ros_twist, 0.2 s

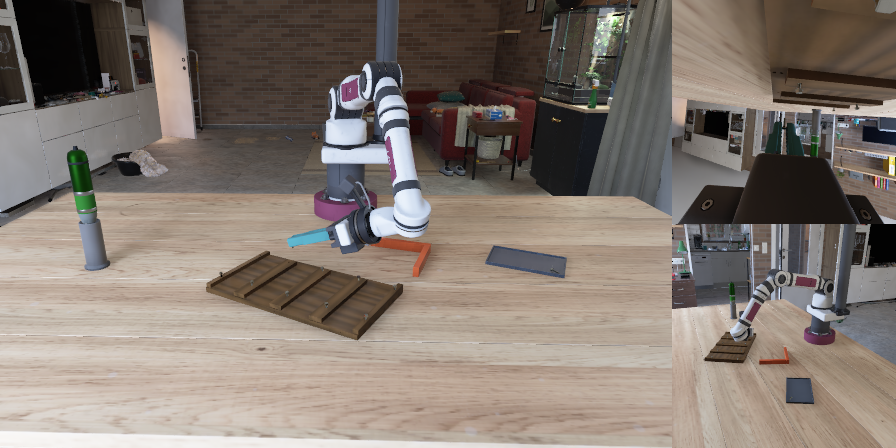R 374 -90 66, -40 -85 -35, 90 -43 1, 6. Camera 1231 17 410, -94 -3 -34, -3 100 0

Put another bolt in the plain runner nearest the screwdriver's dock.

twist: {linear: {x: 0.003, y: -0.035, z: -0.067}, angular: {x: -0.05, y: 0.05, z: -0.07}}
gripper: {position: 0.003}
